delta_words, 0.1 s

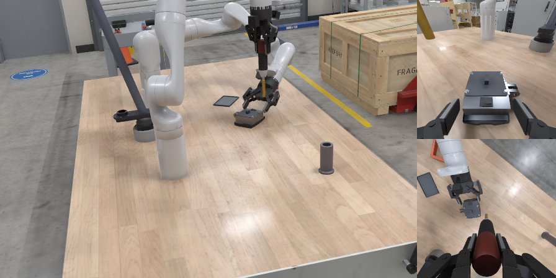R 156 443 1728, 0 100 0, 72 0 -69, 33. L 125 707 1819, -51 47 -72, -82 0 58, 85. Camera 753, -4 41 91, 100 9 0

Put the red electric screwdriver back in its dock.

R right 19 up 3 near 48 ccw 7 close 9 L right 9 up 20 away 13
